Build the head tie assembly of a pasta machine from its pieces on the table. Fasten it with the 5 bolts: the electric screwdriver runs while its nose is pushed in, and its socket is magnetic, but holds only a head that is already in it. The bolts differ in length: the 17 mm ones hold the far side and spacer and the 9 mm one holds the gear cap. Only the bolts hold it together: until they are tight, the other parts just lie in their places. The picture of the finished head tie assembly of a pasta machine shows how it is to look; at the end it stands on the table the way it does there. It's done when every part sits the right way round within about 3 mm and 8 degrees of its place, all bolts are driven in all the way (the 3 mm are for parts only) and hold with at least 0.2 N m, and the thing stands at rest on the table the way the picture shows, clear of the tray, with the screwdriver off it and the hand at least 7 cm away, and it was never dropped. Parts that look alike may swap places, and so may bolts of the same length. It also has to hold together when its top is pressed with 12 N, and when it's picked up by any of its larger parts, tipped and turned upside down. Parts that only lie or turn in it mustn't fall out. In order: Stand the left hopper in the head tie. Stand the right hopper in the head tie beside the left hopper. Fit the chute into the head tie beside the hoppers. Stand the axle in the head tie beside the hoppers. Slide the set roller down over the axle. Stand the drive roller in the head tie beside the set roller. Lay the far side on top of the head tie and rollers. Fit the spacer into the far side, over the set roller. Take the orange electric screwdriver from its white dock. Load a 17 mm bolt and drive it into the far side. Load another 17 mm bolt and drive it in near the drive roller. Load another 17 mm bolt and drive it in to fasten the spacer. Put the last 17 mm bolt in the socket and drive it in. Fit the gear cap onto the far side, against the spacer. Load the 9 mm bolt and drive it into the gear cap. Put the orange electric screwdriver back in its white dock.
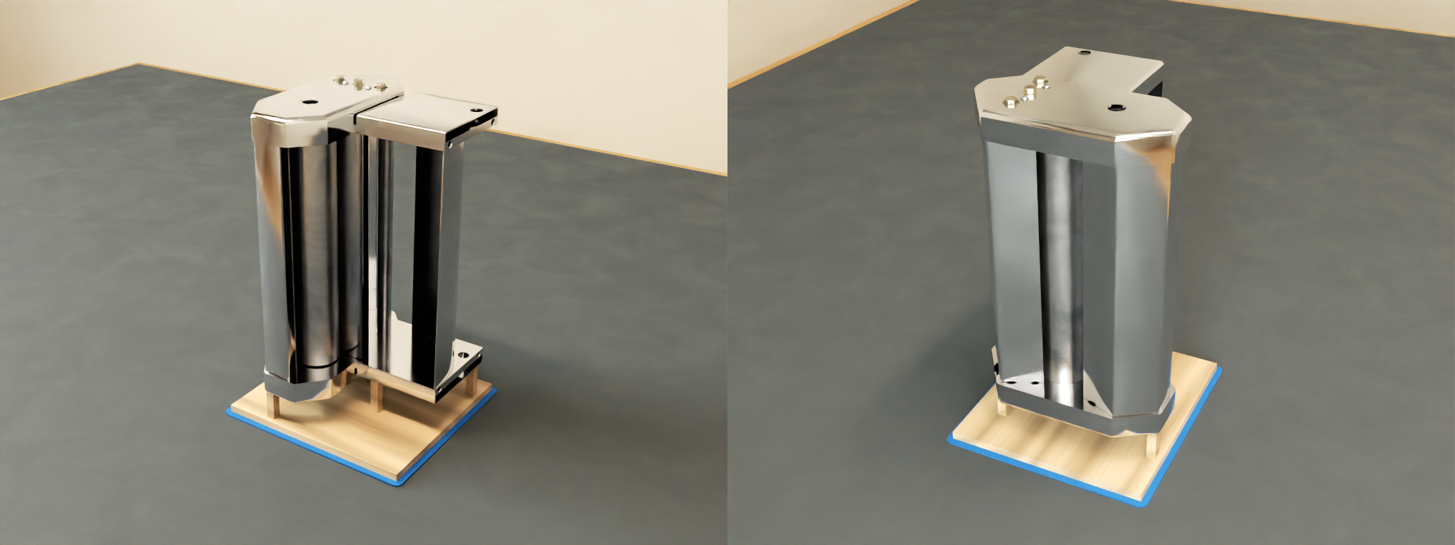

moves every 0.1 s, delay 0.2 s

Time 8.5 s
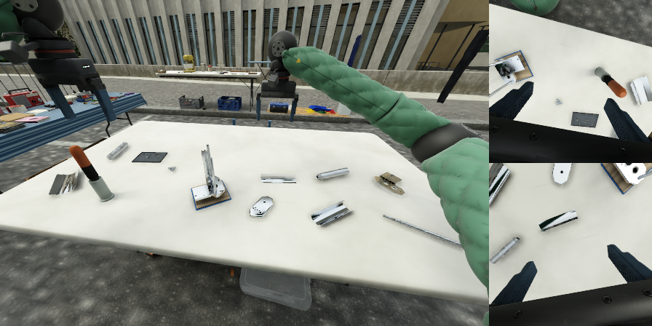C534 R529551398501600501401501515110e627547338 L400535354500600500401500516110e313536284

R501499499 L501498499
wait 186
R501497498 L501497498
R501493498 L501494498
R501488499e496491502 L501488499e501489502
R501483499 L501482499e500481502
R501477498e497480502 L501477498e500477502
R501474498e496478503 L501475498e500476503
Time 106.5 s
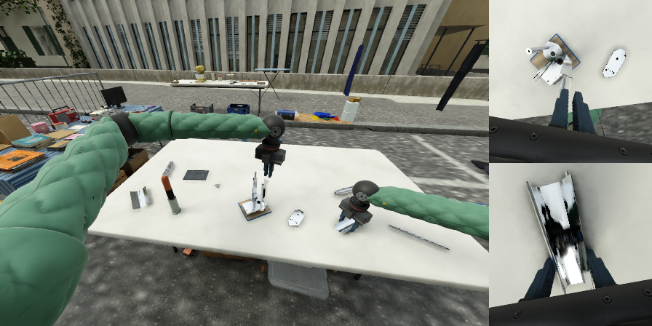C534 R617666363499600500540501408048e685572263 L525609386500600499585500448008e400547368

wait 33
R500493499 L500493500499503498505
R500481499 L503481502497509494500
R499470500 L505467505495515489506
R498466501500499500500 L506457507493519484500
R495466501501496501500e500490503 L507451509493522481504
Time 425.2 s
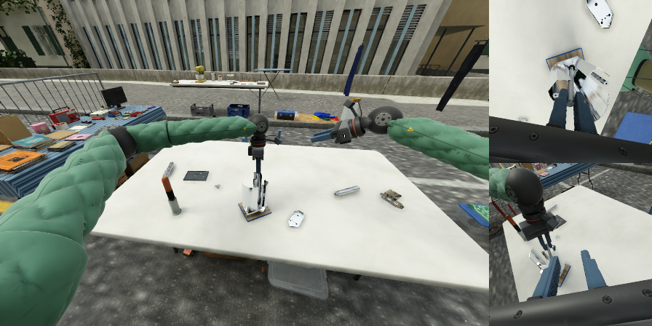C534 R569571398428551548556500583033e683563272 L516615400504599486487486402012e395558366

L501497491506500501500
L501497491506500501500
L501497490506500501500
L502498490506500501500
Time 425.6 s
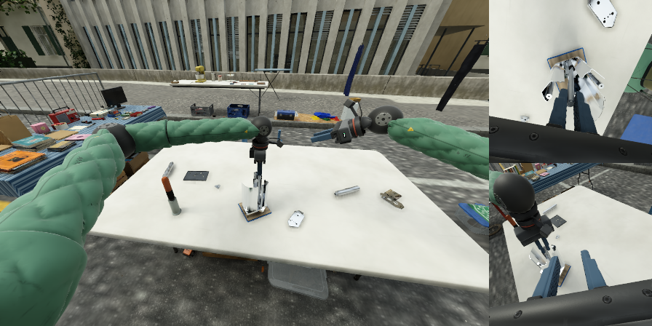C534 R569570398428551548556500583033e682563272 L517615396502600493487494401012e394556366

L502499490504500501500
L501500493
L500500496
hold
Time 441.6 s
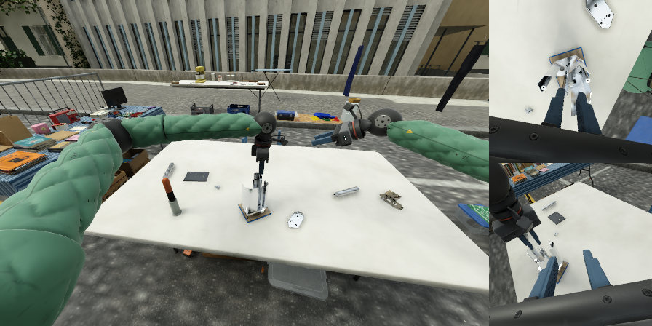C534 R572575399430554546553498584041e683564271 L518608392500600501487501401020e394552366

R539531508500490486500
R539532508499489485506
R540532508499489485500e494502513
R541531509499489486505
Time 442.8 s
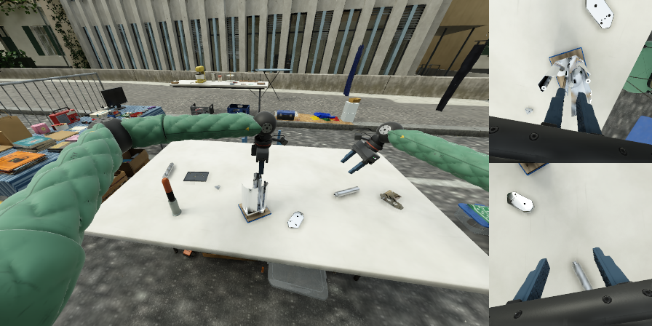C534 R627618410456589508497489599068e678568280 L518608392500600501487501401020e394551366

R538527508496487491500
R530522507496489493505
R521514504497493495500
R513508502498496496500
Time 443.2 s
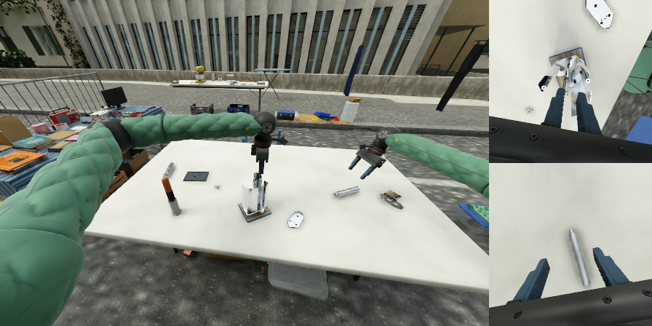C534 R645631414467594495475497597068e673570289 L518608392500600501487501401020e394551366

R505502500500498498500
R500499499500499499497
hold
hold
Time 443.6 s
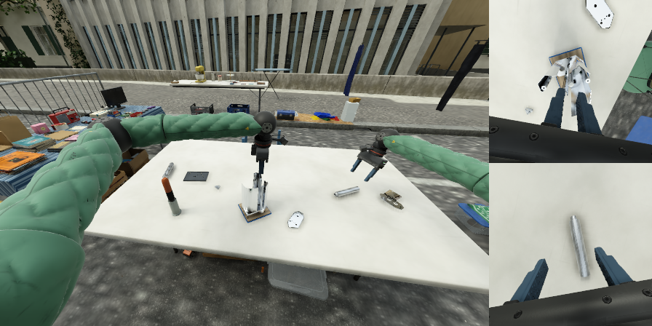C534 R651635415471595491470500595073e670571293 L518607391500600501487501401020e394551365

hold
hold
hold
hold
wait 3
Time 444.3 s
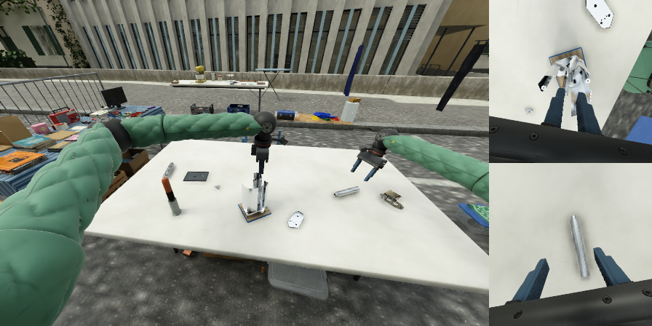C534 R650635415472595490469501595070e670571293 L518607391500600501487501401020e394551366

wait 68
R499504500501500498495
R498516502503500493500
R497527504504501489488
R497534506505501486500e489508513
R498535507505500486500
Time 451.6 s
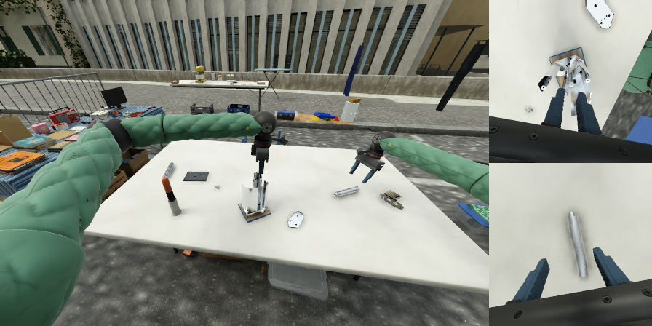C534 R650640416478597493470500595059e670572293 L518607391500600501487501401020e394551366

R498533506504500488500
R499529503503501491500
R500524501503500494500
R500520499502500497503
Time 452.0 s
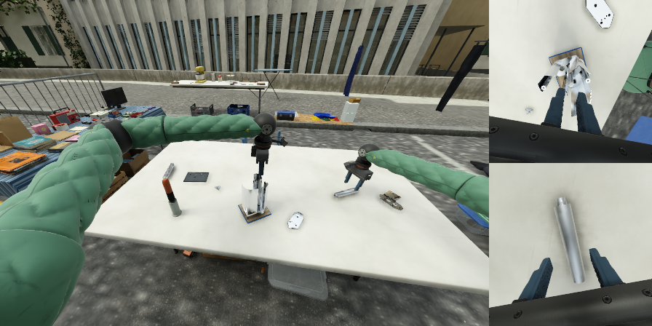C534 R650657419497600498470501595058e668576296 L518609391500600501487501401020e394552366

R499515499
R498511499
R498508499500500499495
R498504500
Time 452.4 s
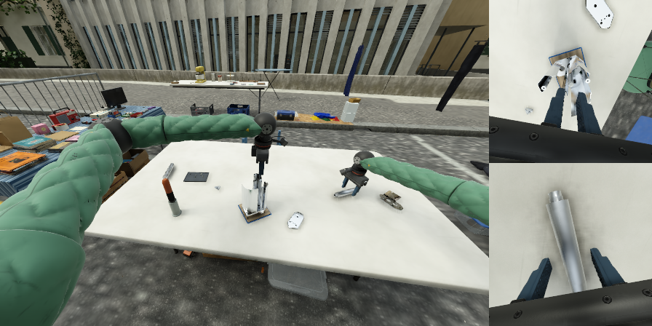C534 R650666419501600500471500596061e666579296 L518609391500600501487501401020e394552366

R499502500500500500500
R499501499
hold
hold
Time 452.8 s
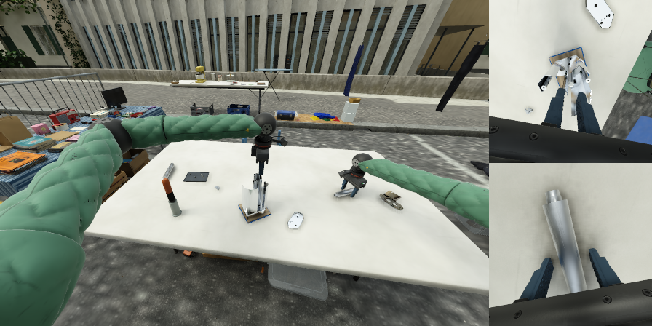C534 R650669419501600500471500596056e666581297 L518609391500600501487501401020e394552366

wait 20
R499498499500500500460
R499498499500500500460
R499498499500500500460
R499498499500500500460
R499498499500500500471
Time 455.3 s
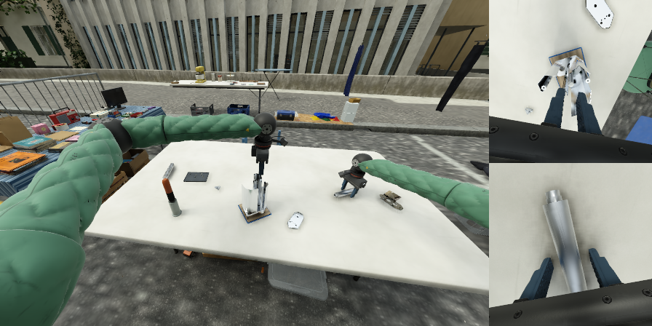C534 R650669419501600500471500596050e665581297 L518609391500600501487501401020e394552366

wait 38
L499498499500500500504
R499490499 L502492503500504498500
R500478498 L507481510501510496511
R499467499 L512469515503516493500
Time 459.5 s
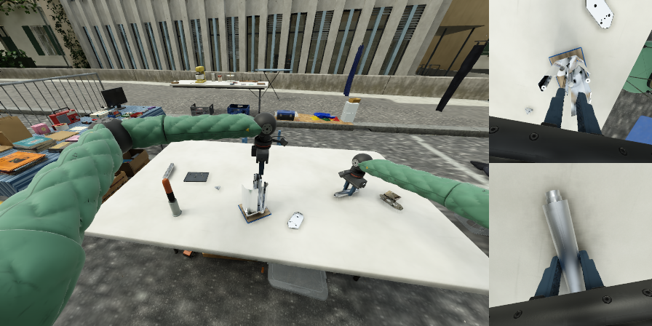C534 R650669419501600500471500596029e665581297 L518608392500600501487501401020e394552366

R497461499 L516460519505522491507
R492462499499500502500 L518458520506524490500
R487464500499500504500 L519455522507525489507
R479466501498500506500 L519453524509525490500
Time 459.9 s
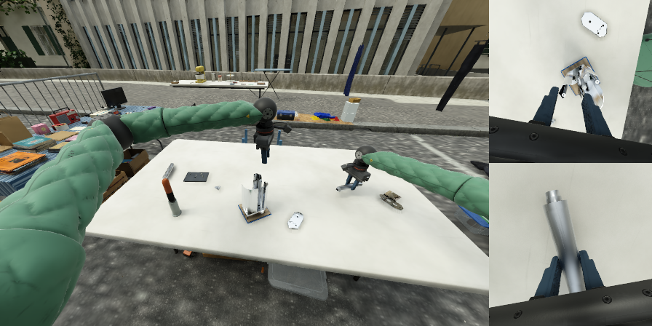C534 R649656419501600500471500596029e667576295 L524595399512599504461508408038e395549366

R473467502497500508500e491494515 L518452526510525490507
R466467502497500510500 L518452526511525490500e515493504
R459467503496500513500e485500519 L517454525512524491500
R454466504496500514500 L517453523513523491500
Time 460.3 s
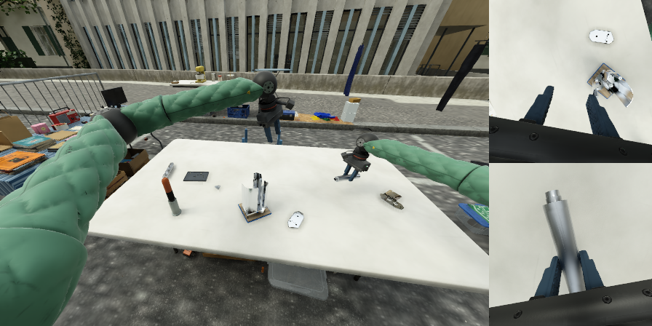C534 R639640420490599497471500596029e668569297 L533573411529595509432527432052e399544367

R452472502495501514500 L517461523513522492500
R454468503495501514500 L514467521511517494500
R455466504496500515500 L510476514508511496500
R455466503496500515500 L504487507505506497500
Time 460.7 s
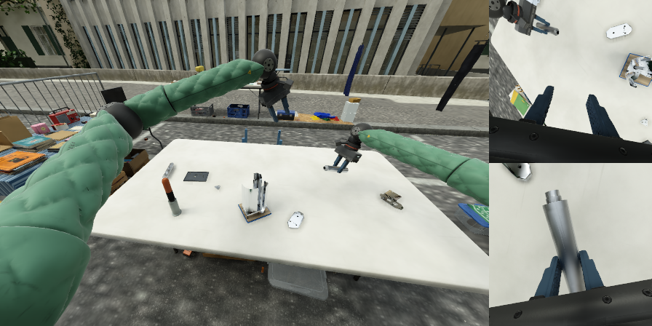C534 R620628422470595491472500596029e664570302 L541555422544589513418546465052e404541368

R454464502495500515500 L500493501
R454463502496500514500
R454462502496500514500e479502522
R455462503496500514500
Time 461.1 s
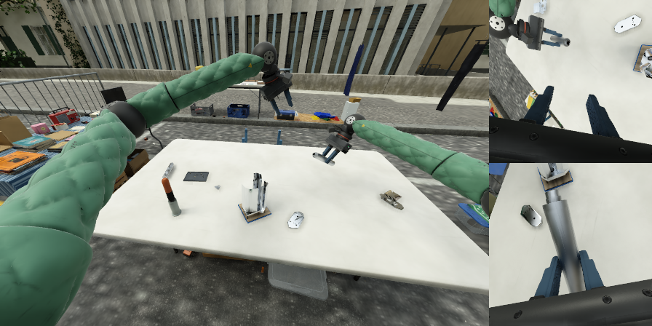C534 R600614424449585485471500596029e659571307 L543551424548586515417550475052e406541368

R456462505495500515500
R455463505495500515500
R454463504496501514500
R456464503496501514500e475504521
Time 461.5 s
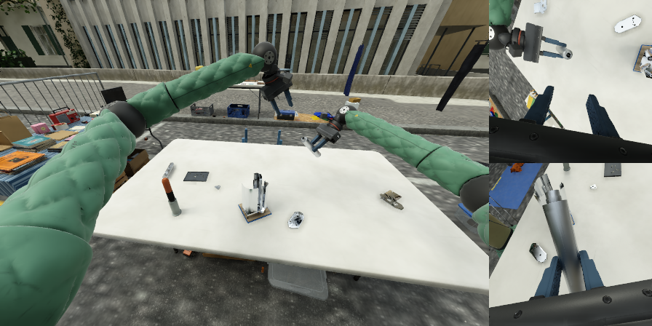C534 R581598426432571480471500596029e653571314 L543551424548586515417550475052e406541368

R461469501496500512500
R469476501497500510500
R479484501498500507500
R489490500
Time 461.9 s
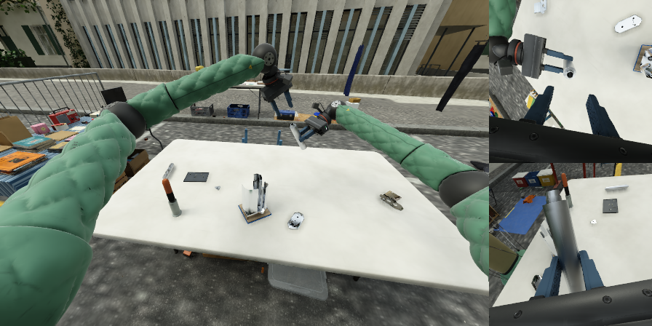C534 R563585428420555476472500596029e646573320 L543552424548586515417550475052e406541368

R495495499500500501500
hold
hold
hold
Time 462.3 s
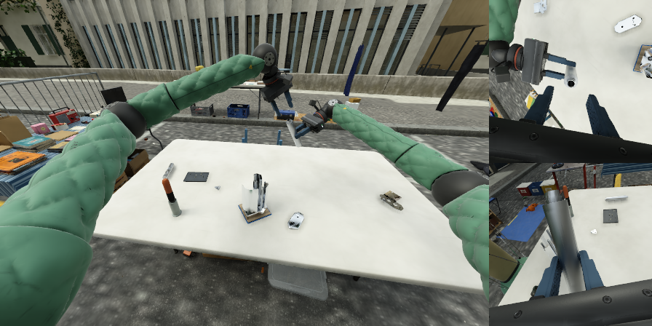C534 R559582428418551476472500596029e644574322 L544552424548586515417550475052e407541368

hold
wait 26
L500501499
L505511499
L510520500501500500500
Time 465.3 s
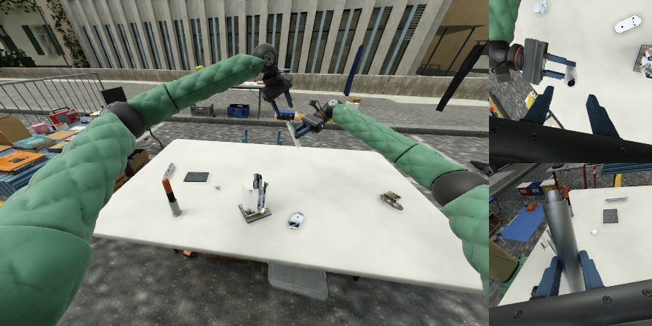C534 R559582428418551476472500596029e644574322 L543552424548586515417550475052e406541368

L513522501
L512520502
L509518502
L506514501
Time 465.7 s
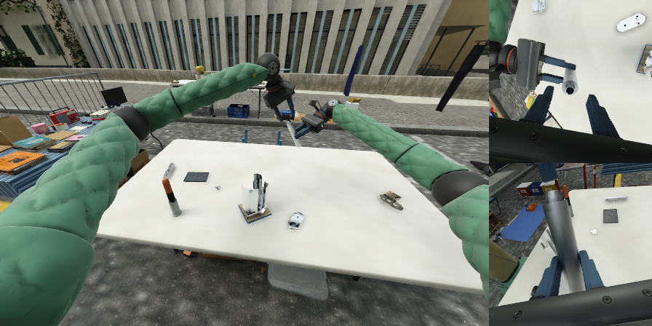C534 R559582428418551476472500596029e644574322 L548559425548586515417550475052e409545369

L503509500
L502506500
L501504500
L501502500
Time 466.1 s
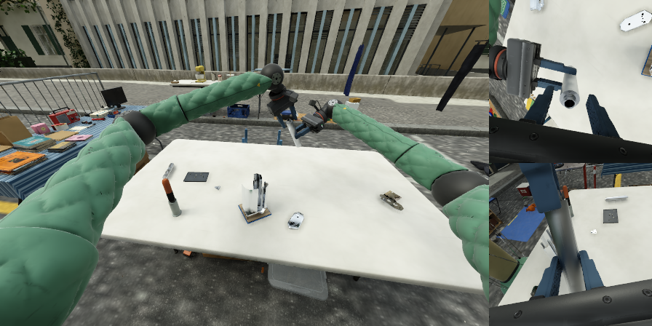C534 R559582428418551476472500596029e643574322 L551567426548586515417550475052e411548370

L500500499
hold
L499498499500500500460
L499498499500500500460
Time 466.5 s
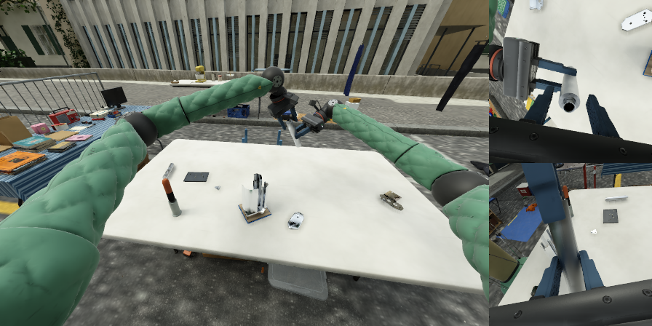C534 R559582428418551476472500596029e643574322 L552568426548586515417550475052e412549370

L498498498500500500460
L498498498500500500470
hold
hold
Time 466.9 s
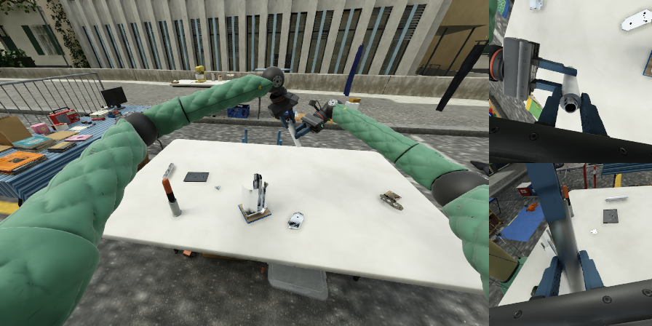C534 R559582428418551476472500596029e643574322 L552568426548586515417550475029e412549370

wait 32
R499498499500500500522
hold
hold
R499498499 L499497499
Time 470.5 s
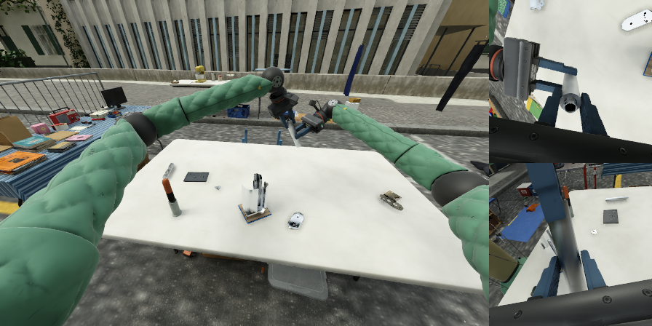C534 R559582428417551476472500596044e643574322 L552569426548586515417550475029e412549370

hold
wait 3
R501497499
R509492502
R518486505
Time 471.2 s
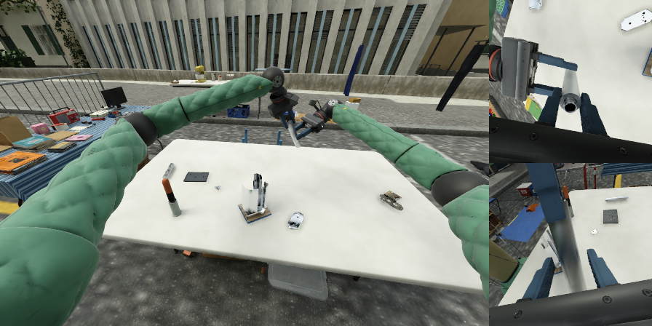C534 R559582428417551476472500596051e643574322 L552569426548587515417550475029e413549370

R523483507
R523483507
R521485506
R517489504 L497498498499499500500
